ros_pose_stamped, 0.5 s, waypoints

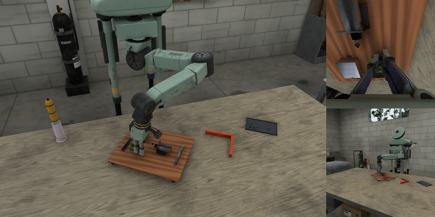R 661 -106 44, -9 -10 -99, 77 -64 0, 7. Base. Camera 1392 -207 779, -78 22 -58, 28 96 -1
pose: {position: {x: 0.6610, y: -0.1058, z: 0.0442}, orientation: {x: 0.903, y: 0.423, z: -0.062, w: 0.027}}
gripper: {position: 0.0067}
base: {forward: 0.0000, left: 0.0000, turn_left: 0.000}

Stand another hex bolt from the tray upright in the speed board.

pose: {position: {x: 0.6610, y: -0.1058, z: 0.0502}, orientation: {x: 0.906, y: 0.418, z: -0.059, w: 0.026}}
gripper: {position: 0.0069}
base: {forward: 0.0000, left: 0.0003, turn_left: 0.000}
